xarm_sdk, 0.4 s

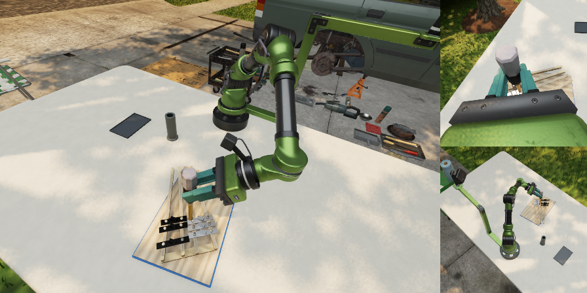R 514 125 178, 40 -77 -49, -88 -47 1, 29. Camera 721 275 562, -66 -29 -69, -47 88 8
arm.set_servo_cartesian([513.6, 125.0, 178.1, 179.2, -60.4, -61.3])
arm.set_gripper_position(266)

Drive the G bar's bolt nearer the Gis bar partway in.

arm.set_servo_cartesian([513.6, 127.9, 174.1, 180.3, -59.4, -62.1])
arm.set_gripper_position(4)
